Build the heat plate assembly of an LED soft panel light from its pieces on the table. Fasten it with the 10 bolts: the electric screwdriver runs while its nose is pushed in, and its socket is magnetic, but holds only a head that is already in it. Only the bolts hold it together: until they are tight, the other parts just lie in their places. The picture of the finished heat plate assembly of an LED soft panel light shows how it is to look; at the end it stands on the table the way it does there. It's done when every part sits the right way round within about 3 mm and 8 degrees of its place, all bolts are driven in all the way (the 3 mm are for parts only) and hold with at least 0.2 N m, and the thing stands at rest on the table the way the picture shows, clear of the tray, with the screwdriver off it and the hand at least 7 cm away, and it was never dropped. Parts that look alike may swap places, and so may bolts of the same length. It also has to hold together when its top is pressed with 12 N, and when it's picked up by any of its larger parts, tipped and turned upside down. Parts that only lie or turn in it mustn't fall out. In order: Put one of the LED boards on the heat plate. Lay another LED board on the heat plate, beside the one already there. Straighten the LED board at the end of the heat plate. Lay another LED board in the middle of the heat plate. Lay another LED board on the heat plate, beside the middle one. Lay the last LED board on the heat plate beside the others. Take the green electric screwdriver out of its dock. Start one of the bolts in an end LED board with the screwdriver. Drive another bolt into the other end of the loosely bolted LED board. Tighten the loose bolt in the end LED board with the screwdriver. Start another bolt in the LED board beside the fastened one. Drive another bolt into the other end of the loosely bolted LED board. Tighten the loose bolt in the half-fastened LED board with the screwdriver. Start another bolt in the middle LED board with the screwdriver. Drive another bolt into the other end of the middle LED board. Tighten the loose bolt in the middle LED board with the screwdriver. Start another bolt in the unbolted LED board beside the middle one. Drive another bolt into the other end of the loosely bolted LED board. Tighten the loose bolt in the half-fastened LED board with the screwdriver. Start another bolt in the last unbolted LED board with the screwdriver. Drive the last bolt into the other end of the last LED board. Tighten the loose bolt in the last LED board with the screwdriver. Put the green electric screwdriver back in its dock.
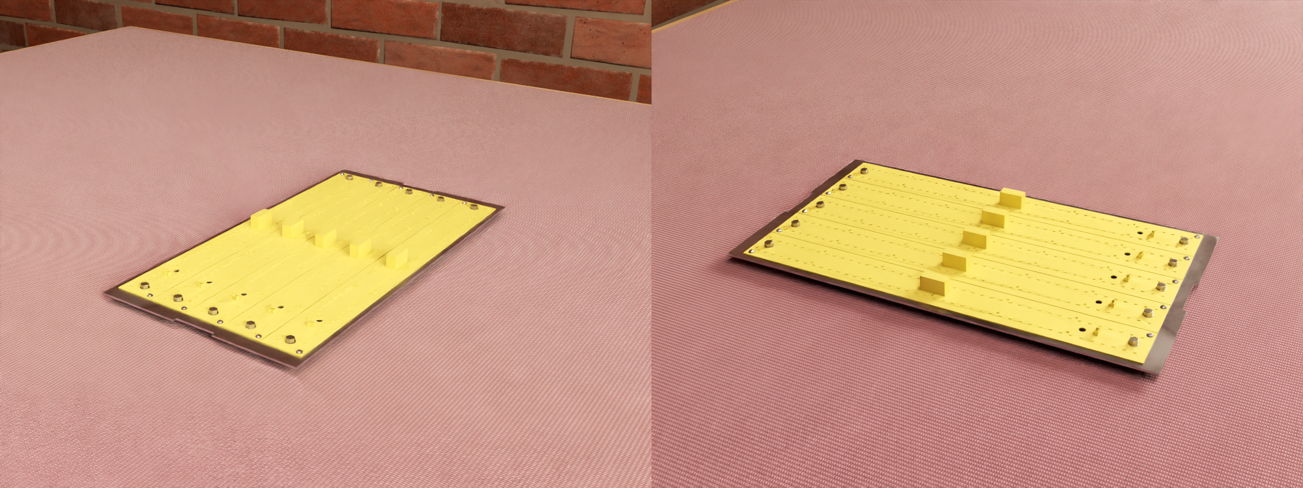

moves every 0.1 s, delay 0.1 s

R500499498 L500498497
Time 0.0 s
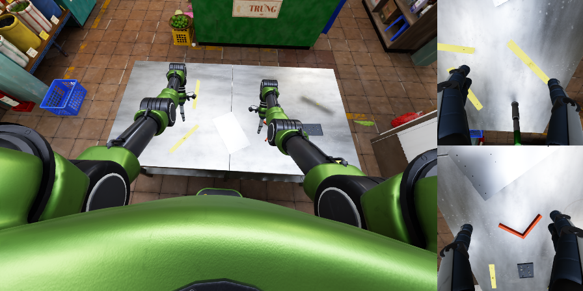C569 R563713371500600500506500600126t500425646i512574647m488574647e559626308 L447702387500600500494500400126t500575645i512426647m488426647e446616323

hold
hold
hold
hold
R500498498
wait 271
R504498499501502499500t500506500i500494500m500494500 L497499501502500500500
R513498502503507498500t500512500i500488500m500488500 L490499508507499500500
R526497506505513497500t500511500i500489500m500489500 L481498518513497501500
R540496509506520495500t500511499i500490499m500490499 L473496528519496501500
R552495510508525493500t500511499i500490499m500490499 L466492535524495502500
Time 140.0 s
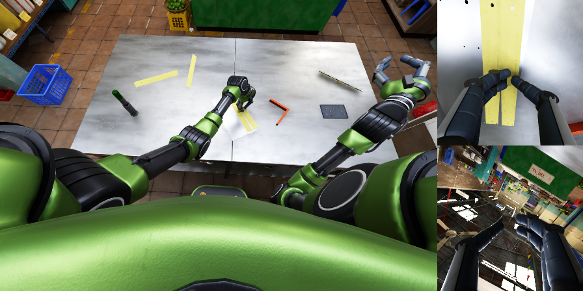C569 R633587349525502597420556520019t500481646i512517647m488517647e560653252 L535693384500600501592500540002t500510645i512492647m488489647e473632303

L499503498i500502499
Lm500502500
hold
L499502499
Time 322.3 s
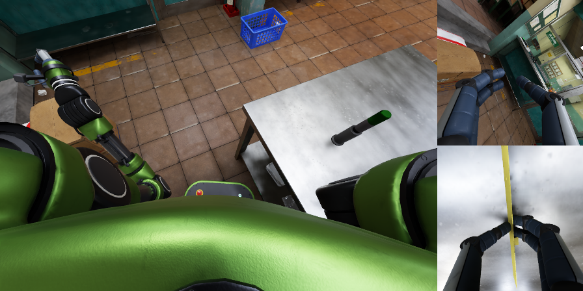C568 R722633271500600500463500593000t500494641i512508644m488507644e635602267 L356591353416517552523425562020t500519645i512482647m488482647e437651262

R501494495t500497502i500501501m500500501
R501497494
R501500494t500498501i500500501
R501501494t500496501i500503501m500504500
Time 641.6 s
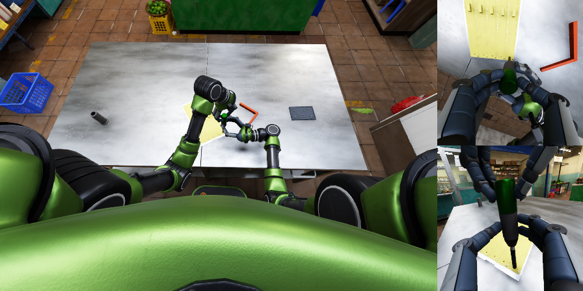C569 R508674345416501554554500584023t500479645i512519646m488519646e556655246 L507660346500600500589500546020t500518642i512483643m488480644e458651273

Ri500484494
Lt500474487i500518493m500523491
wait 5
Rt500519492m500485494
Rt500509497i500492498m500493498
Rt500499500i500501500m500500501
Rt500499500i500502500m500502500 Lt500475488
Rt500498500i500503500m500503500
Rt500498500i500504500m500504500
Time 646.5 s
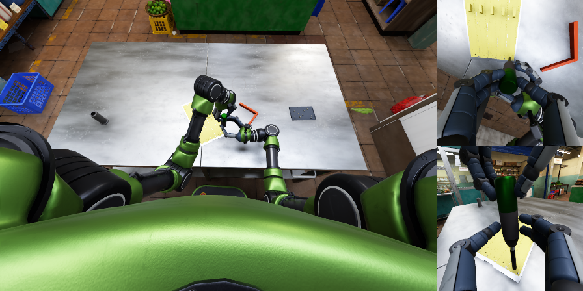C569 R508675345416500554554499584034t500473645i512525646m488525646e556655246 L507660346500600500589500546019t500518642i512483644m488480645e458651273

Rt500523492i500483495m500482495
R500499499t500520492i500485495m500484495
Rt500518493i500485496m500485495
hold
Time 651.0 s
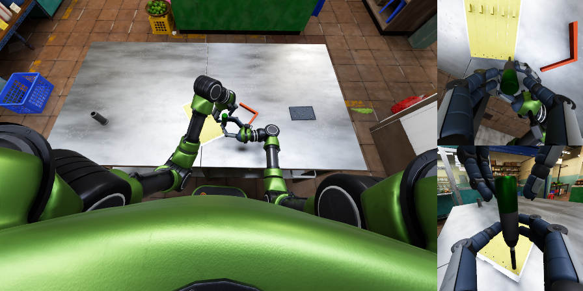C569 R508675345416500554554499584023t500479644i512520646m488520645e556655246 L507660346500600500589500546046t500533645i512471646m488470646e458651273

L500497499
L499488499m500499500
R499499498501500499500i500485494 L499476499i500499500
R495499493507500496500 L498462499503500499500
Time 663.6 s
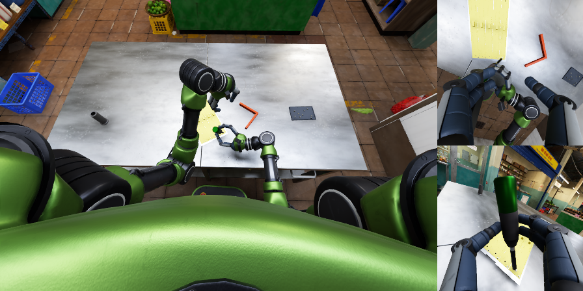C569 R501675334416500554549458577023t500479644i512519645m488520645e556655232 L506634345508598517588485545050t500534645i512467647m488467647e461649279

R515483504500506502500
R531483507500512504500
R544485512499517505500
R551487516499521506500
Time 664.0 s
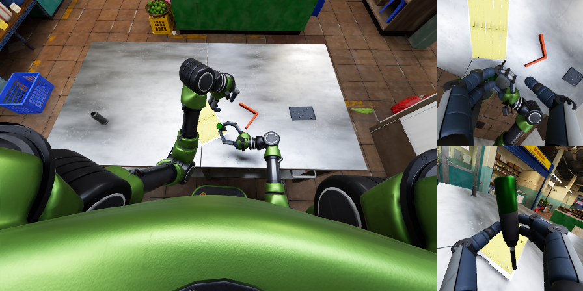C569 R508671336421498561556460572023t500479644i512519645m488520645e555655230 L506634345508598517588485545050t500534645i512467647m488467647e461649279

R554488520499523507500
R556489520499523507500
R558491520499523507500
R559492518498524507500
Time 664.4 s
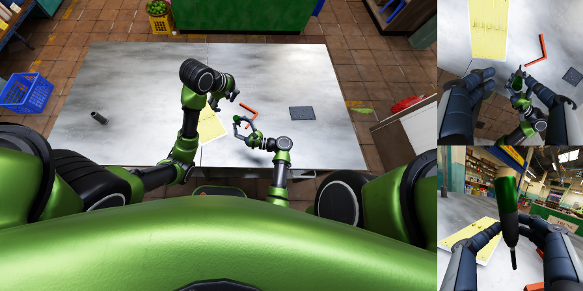C569 R526667343439493579576466556023t500479644i512519645m488520645e552654226 L506634345508598517588485545050t500534645i512467647m488467647e461649280

R560494517498524508500
R560494517498524508500
R560496519499524507500
R560497520499524507500
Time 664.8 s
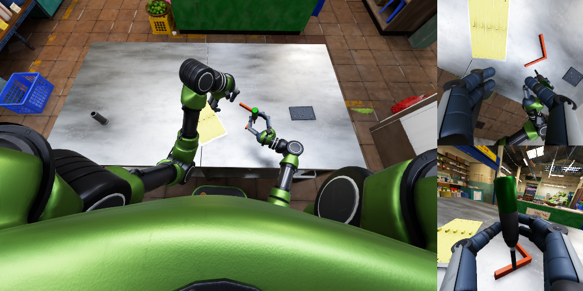C569 R547665349463491593591475534023t500479644i512519645m488520645e549654226 L506634345508598517588485545050t500534645i512467647m488467647e461649280

R561499520499524507500
R561500520498523507500
R561501519498523507500
R560502519498523507500
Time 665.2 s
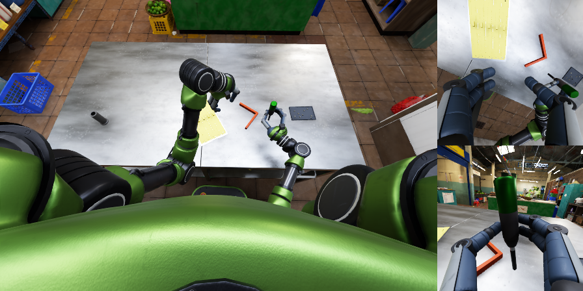C569 R569665357490491599598483509023t500479644i512519645m488520645e548654229 L506634345508598517588485545050t500534645i512467647m488467647e461649279

R560503518499524507500
R561504519499524507500
R562504519498523507500
R563504519498523507500
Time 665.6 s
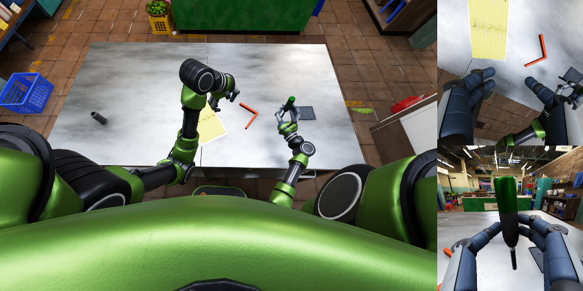C569 R587666363514493599598490485023t500479644i512519645m488520645e550655234 L506634345508598517588485545050t500534645i512467647m488467647e461649279

R562504517498522506500
R560503515499521506500
R554504513499519505500
R544505511499516505500
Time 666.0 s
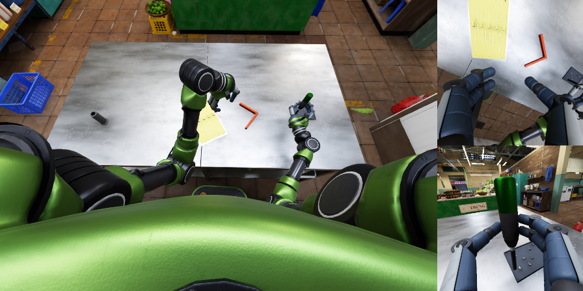C569 R612668369541497591591497459023t500479644i512519645m488520645e555655241 L506634345508598517588485545050t500534645i512467647m488467647e461649279

R533507508499513504500
R519510504499508502500
R509511501
R502508499
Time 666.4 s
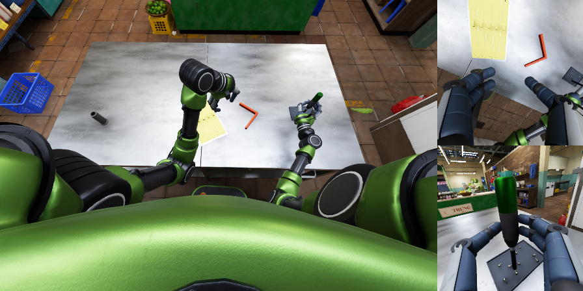C569 R622671372553500585585501447023t500479644i512519645m488520645e558655246 L506634345508598517588485545050t500534645i512467647m488467647e461649279

hold
hold
hold
hold
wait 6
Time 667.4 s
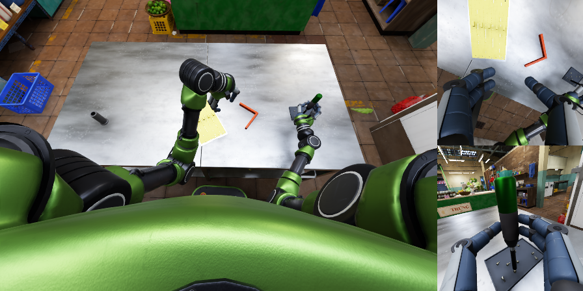C569 R623673372554500584584500446023t500479644i512519645m488520645e559655246 L506634345508598517588485545050t500534645i512467647m488467647e461649279

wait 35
R499500499
R499502499501500500500
R499504499
R499504499
hold
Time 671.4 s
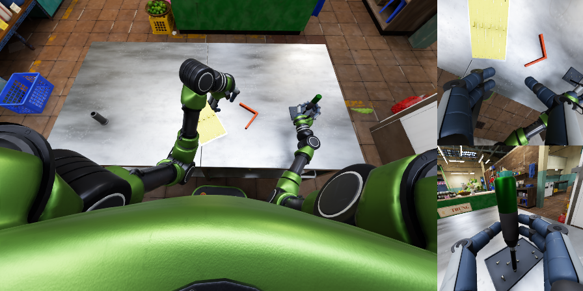C569 R623674372554500584584501446023t500479644i512519645m488520645e559655247 L506634345508598517588485545050t500534645i512467647m488467647e461649279

R499501499
R499501499
hold
hold
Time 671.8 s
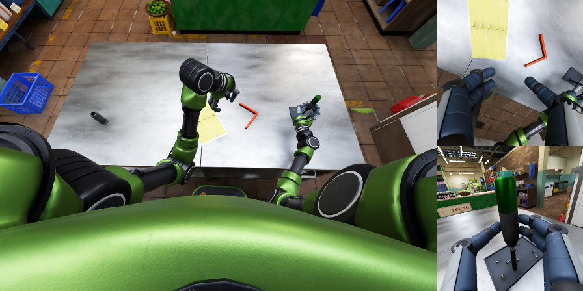C569 R623675372554500584584501446023t500479644i512519645m488520645e559655247 L506634345508598517588485545050t500534645i512467647m488467647e461649279

hold
R500499499
R499500499
hold
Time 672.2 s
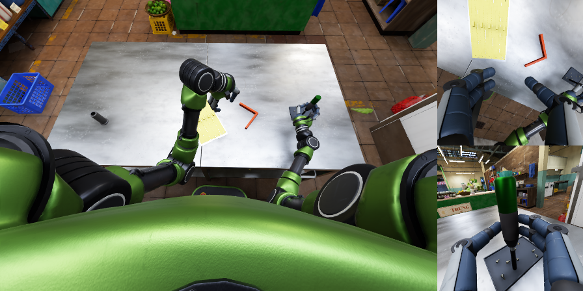C569 R623676372554500584584501446023t500479644i512519645m488520645e559655247 L506634345508598517588485545050t500534645i512467647m488467647e461649279

R498500499
R499498499
hold
hold
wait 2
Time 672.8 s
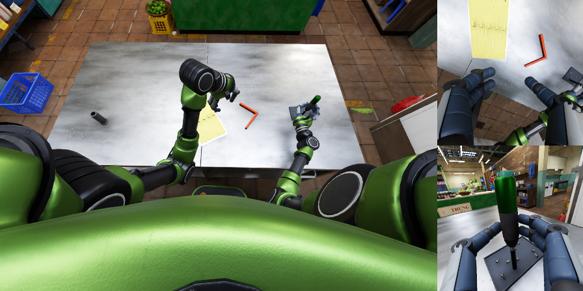C569 R623676372554500584584501446023t500479644i512519645m488520645e559655247 L506634345508598517588485545050t500534645i512467647m488467647e461649279

hold
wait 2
R498499500500499500500
R494499502500496500500
R491499504500492500500
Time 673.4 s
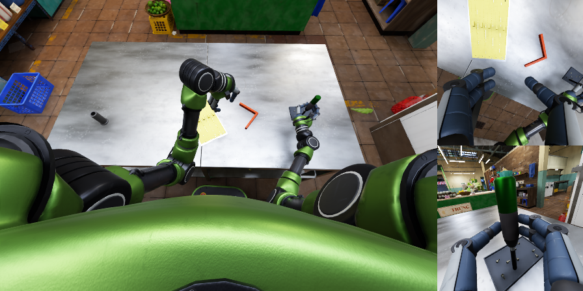C569 R623676372553500585585501447023t500479644i512519645m488520645e559655247 L506634345508598517588485545050t500534645i512467647m488467647e461649279

R489499504500486500500
R489499504500482500500
R491499503500479500500
R493499503500477500500
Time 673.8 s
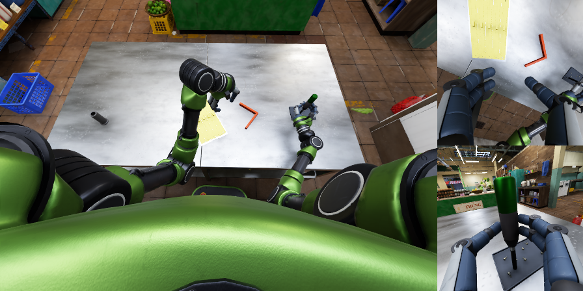C569 R619676374539500592592501461023t500479644i512519645m488520645e561655249 L506634345508598517588485545050t500534645i512467647m488467647e461649279

R495499504500477500500
R496500505500477500500
R496500506500477500500
R497500507500477500500
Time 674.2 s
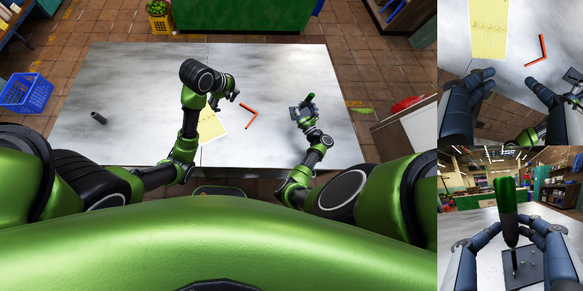C569 R617676375513500599599501487023t500479644i512519645m488520645e569654256 L506634345508598517588485545050t500534645i512467647m488467647e461649279

R498499508499477500500
R498499509499478501500
R498499511499478501500
R497499512500480500500
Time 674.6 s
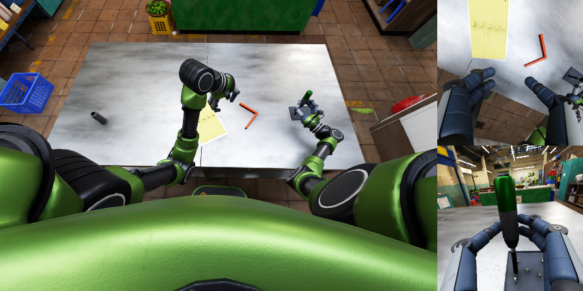C569 R616676378486500599599501514023t500479644i512519645m488520645e581649267 L506634345508598517588485545050t500534645i512467647m488467647e461649279

R496499513500485500500m500486496
R495499511500491500500i500485494
R495499507
R496498503500498500500
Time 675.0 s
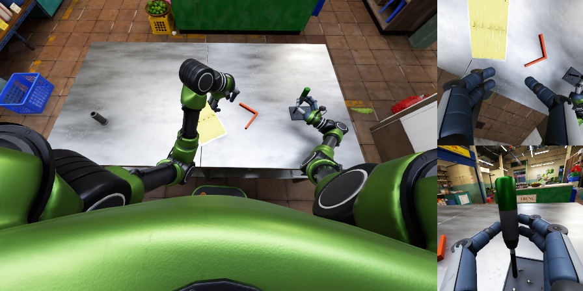C569 R614676382470500595595501530023t500479644i512520645m488519645e592640278 L505634345508598517588485545050t500534645i512467647m488467647e461649279

hold
R499497500
R499495500
R499492500
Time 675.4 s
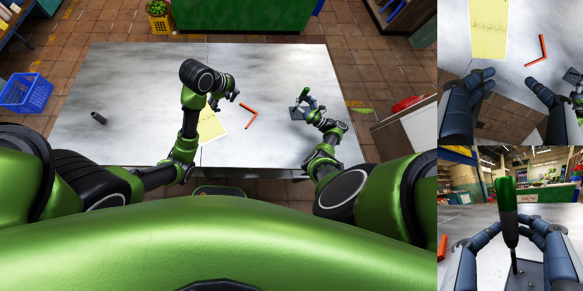C569 R614676383469501595595501531023t500479644i512520645m488520645e593639280 L506634345508598517588485545050t500534645i512467647m488467647e461649279

R499489499
R499486499
R499485498501500500500
R499486498
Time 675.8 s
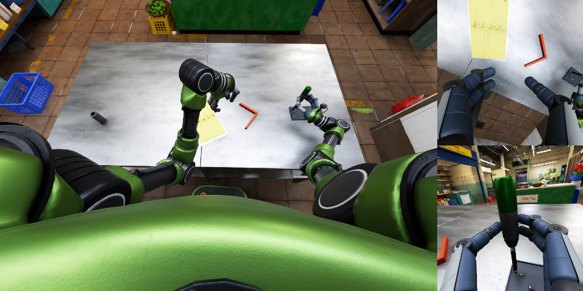C570 R614673383469501595595501531023t500479644i512519645m488520646e592640278 L505634345508598517588485545050t500534645i512467647m488467647e461649279

hold
R499495499
hold
hold
hold
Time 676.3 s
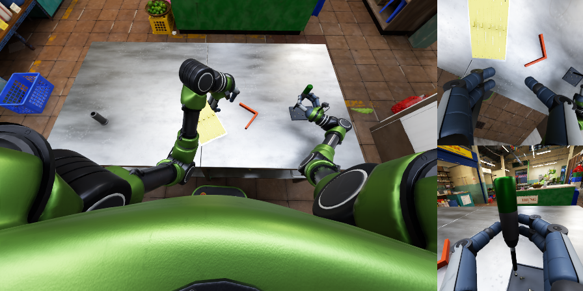C570 R614670383469500595595501531023t500479644i512519645m488520646e591641277 L505634345508598517588485545050t500534645i512467647m488467647e461649279

hold
hold
hold
R499498499
hold
hold
hold
hold
hold
Rm500485495
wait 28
Ri500485495
hold
hold
hold
hold
hold
hold
hold
hold
hold
hold
hold
hold
hold
hold
hold
hold
R497494499500500498500
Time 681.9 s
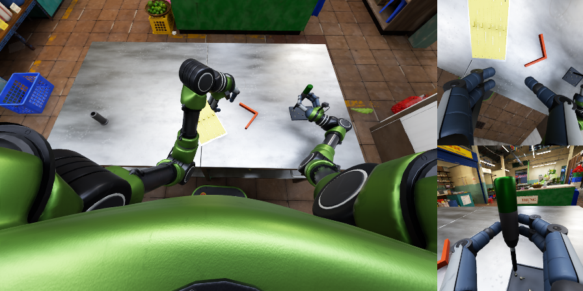C570 R614670383469500595595501531023t500479644i512519645m488520646e591641277 L505634345508598517588485545050t500534645i512467647m488467647e461649279

R495487498501499496500m500485494
R491486496502498491500
R486490495503497486500
R482497493504495482500
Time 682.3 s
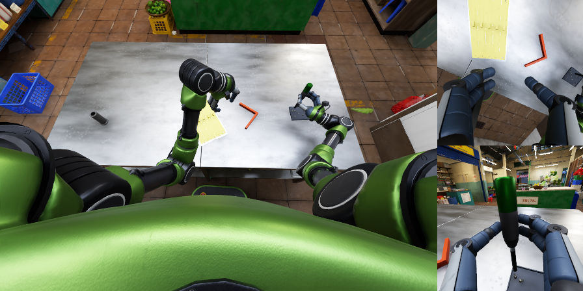C570 R613668383468501595595497532023t500479644i512519645m488519645e589642276 L505634345508598517588485545050t500534645i512467647m488467647e461649279

R480501493505494479500m500485495
R480504492506492478500
R481506492506492478500
R481507490506491478500
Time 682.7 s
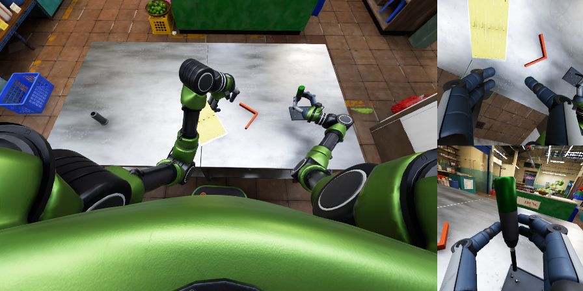C570 R606668380461504592588470538023t500479644i512519645m488519646e585645273 L505634345508598517588485545050t500534645i512467647m488467647e461649279

R482508489506491479500
R483509488506490479500
R484511487505489479500
R486512487505488479500
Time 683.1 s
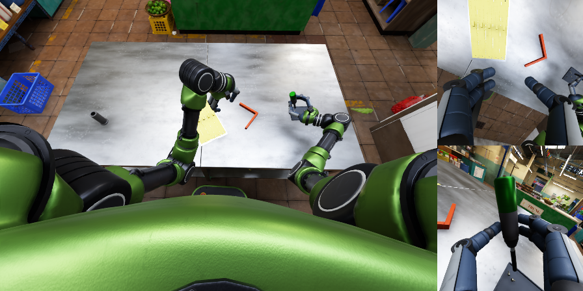C570 R601671377454507589575450543023t500479644i512519645m488519646e582647271 L505634345508598517588485545050t500534645i512467647m488467647e461649279

R487512487505488479500
R489512487505488480500
R490513487505487480500
R493514487505486480500
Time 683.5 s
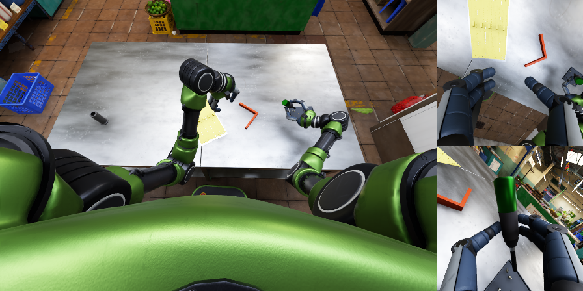C570 R596677372444516581551429549023t500479644i512519645m488519645e580648270 L506634345508598517588485545050t500534645i512467647m488467647e461649279

R495514487504486480500
R497513487504486481500
R499513486504485482500
R500512486504485482500
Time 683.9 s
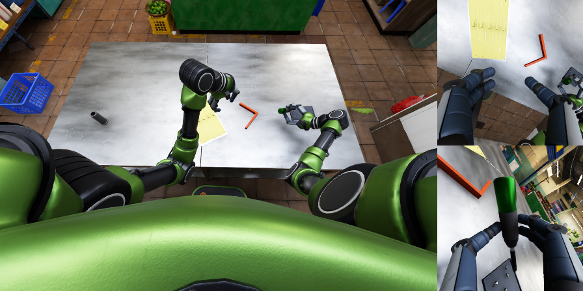C570 R594682368436525572525418551023t500479644i512519645m488519645e579648270 L506634345508598517588485545050t500534645i512467647m488467647e461649279

R501512486503484482500
R503512486503484482500
R505512487502483482500
R507512487502483482500
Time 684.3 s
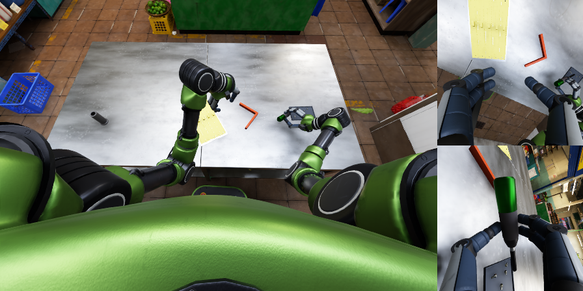C569 R595687363430537561497413549023t500479644i512519645m488519645e579648271 L506634345508598517588485545050t500534645i512467647m488467647e461649279

R508510488501483482500
R509509488501483483500
R510508489500483483500
R512508490500482484500
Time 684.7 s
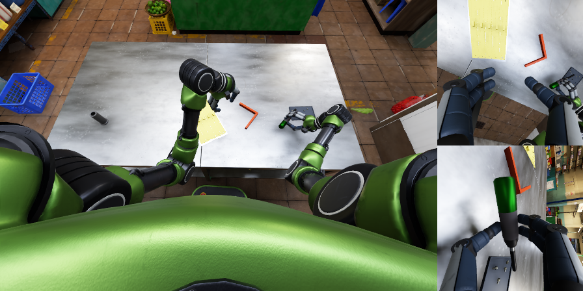C570 R598691359427551547470416545023t500479644i512519645m488519645e579647272 L506634345508598517588485545050t500534645i512467647m488467647e461649279

R513507491500482484500
R513505491499482484500
R513503491498482484500
R514501492498482484500
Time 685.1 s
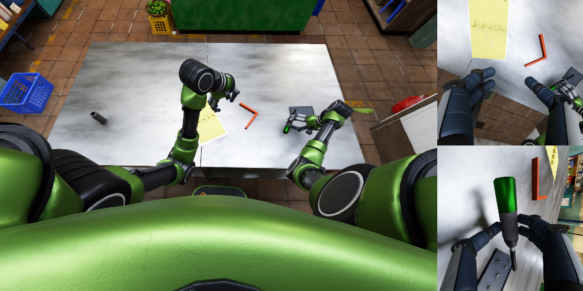C570 R603695356430564531446424536023t500479644i512519645m488519645e580646275 L506634345508598517588485545050t500534645i512467647m488467647e461649279

R515500493497482484500
R515499494497482484500
R516497494496481485500
R516496495495481485500
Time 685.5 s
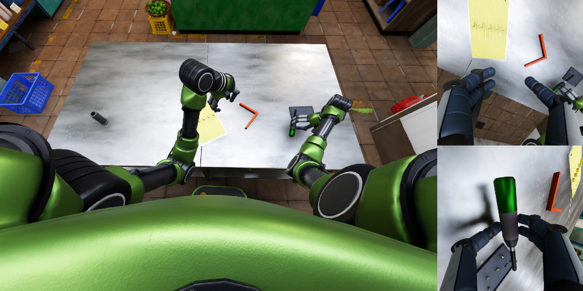C570 R608696353438577514426437524023t500479644i512519645m488519646e580645278 L506634345508598517588485545050t500534645i512467647m488467647e461649279

R516494497494482485500
R514493498494482485500
R514492499494482485500
R513491500493482485500
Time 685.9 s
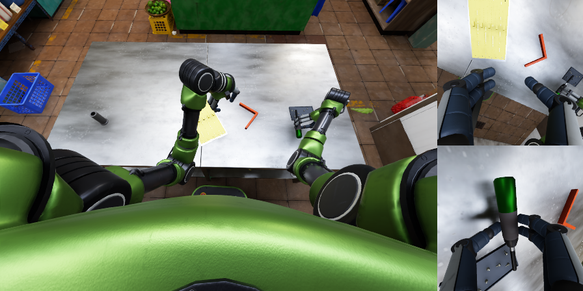C570 R613695352449586498414450512023t500479644i512519645m488519646e580643281 L505634345508598517588485545050t500534645i512467647m488467647e461649279

R514490501492482485500
R514489502491483486500
R513488503491483486500
R512487504490483486500
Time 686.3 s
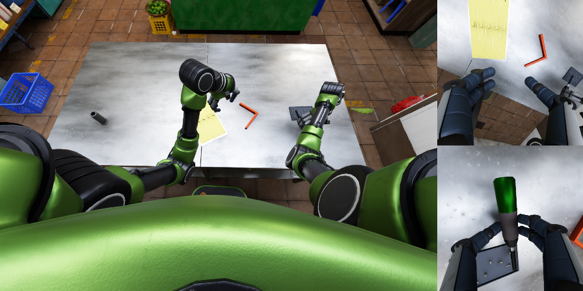C570 R620692352469593479406468495023t500479644i512519645m488519646e579641286 L506634345508598517588485545050t500534645i512467647m488467647e461649279

R510486505490483485500
R508486507489484486500
R505485507489486487500
R504487507490488488500
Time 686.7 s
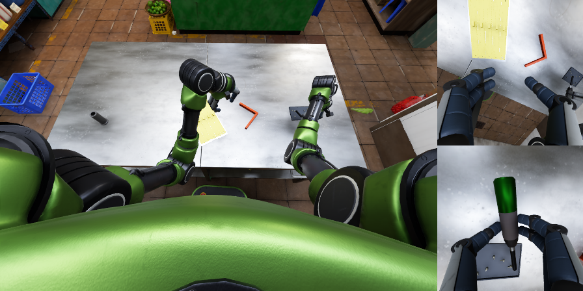C570 R624688354491593464404482479023t500479644i512519645m488519646e577639290 L505634345508598517588485545050t500534645i512467647m488467647e461649279

R503489506491490489500
R502496504494492492500
R500506502496495495500
R499510500
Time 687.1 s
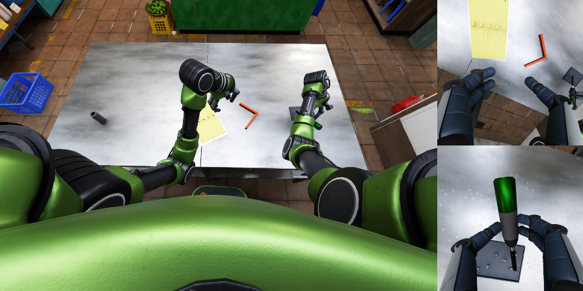C570 R626685356506589454405490469023t500479644i512519645m488519646e575637294 L506634345508598517588485545050t500534645i512467647m488467647e461649279

R499507499i500486495
hold
hold
hold
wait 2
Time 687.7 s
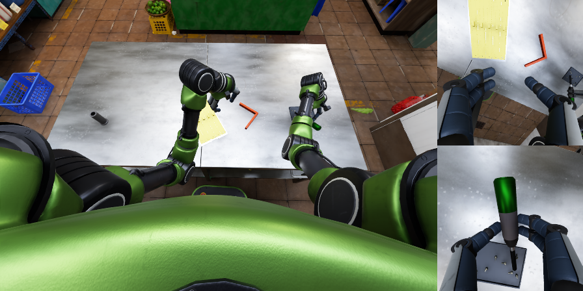C570 R626688356507588454406491468023t500479644i512519645m488519646e575637294 L506634345508598517588485545050t500534645i512467647m488467647e461649279

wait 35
R499499500
R498501503
R496504506501499501500
R493505511
R491506514
